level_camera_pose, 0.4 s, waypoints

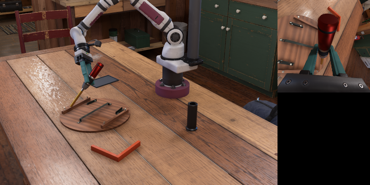R -221 592 1425, 24 69 -68, -42 -56 -72, 30. Camera 1509, -1 41 91, 100 2 0
R445648606524569432458444428030

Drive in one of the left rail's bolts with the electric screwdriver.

R441644611504559420414460467000
